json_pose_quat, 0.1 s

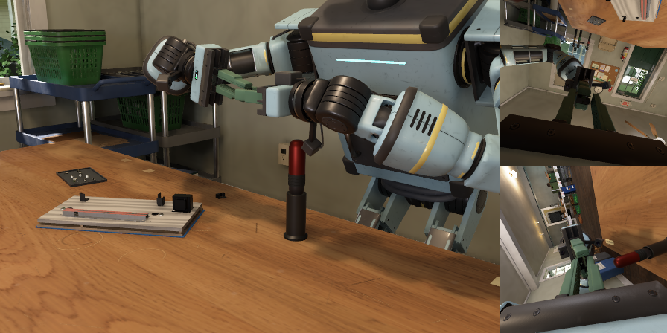R 489 -66 287, 1 97 -23, -1 -23 -97, 14. L 489 -51 283, -1 -100 0, 100 -1 -1, 28. Base. Camera 1189 630 409, -69 -67 -26, -70 72 0
{"right": {"position": [0.489, -0.066, 0.287], "rotation": [0.620, -0.784, 0.006, 0.000], "gripper": 0.014}, "left": {"position": [0.489, -0.051, 0.283], "rotation": [0.494, 0.501, 0.501, -0.504], "gripper": 0.028}, "base": [0.000, 0.000, 0.000]}

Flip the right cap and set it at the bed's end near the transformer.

{"right": {"rotation": [0.620, -0.784, 0.007, 0.000], "gripper": 0.009}, "left": {"position": [0.489, -0.040, 0.283]}}
